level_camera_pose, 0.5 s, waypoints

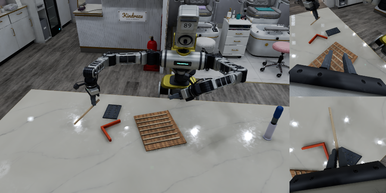R -308 792 1084, -2 100 -1, -53 0 85, 8. L 162 691 1010, -69 58 44, 64 21 74, 32. Base. Camera 940, 0 57 82, 100 0 0
R423698521498600499447500585008 L540673502431558544564521574032 B500500500

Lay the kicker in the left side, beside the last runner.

R456687518540592499425533557000 L531668502432559544572541557032
